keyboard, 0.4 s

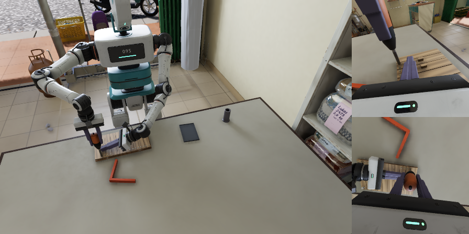R -425 863 788, 0 100 0, -96 0 -29, 37. L -426 967 832, -91 39 -14, -15 1 99, 0. Base. Camera 1761, -1 66 75, 100 2 0

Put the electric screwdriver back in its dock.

R> r15 w1 x10
